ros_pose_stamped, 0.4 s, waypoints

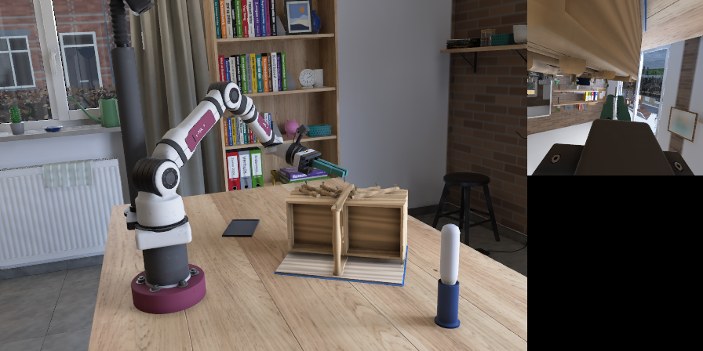R 501 124 215, 56 -79 -24, 81 58 -1, 6. Camera -18 -1036 523, 24 94 -23, 96 -26 -6
pose: {position: {x: 0.5005, y: 0.1239, z: 0.2149}, orientation: {x: 0.359, y: 0.703, z: -0.283, w: 0.545}}
gripper: {position: 0.0061}

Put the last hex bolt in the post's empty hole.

pose: {position: {x: 0.5181, y: 0.1292, z: 0.2091}, orientation: {x: 0.356, y: 0.704, z: -0.280, w: 0.547}}
gripper: {position: 0.0000}
